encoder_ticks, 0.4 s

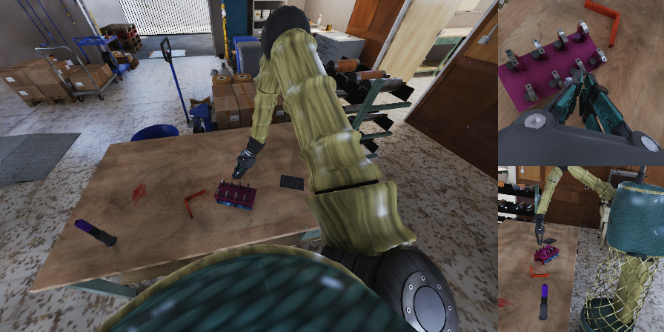R joints 120 13 -6 102 52 -40 25, 690 -253 891, -3 54 -84, 100 6 1, 6. Torso joints 769. Base. Head -27 47. Camera 121 -37 1617, 61 -31 -73, -45 -89 0
3410,2194,1978,3211,2635,1594,2332,6,769,0,0,2048,1741,2582

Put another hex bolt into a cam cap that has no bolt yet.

3409,2194,1980,3211,2636,1597,2332,7,769,0,0,2048,1741,2582
